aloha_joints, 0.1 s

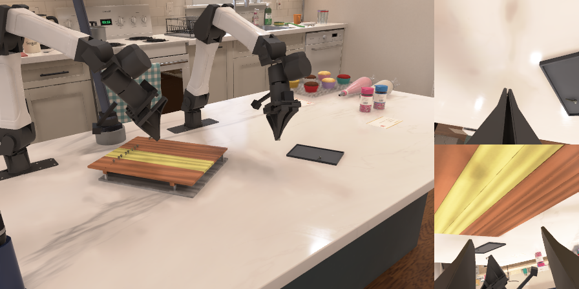R joints 43 4 108 34 66 -27, 309 4 871, 9 65 -76, -98 19 5, 70. L joints -8 20 95 43 73 -23, 470 322 827, 40 -24 -89, 33 94 -10, 2. Camera 1176 -420 1209, -75 55 -37, 60 80 -3
[-0.134, 0.342, 1.660, 0.754, 1.279, -0.393, 0.03, 0.753, 0.073, 1.889, 0.586, 1.149, -0.477, 0.93]

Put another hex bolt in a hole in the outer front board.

[-0.078, 0.158, 1.889, 0.588, 1.158, -0.461, 0.00, 0.739, 0.235, 1.690, 0.649, 0.969, -0.674, 0.93]
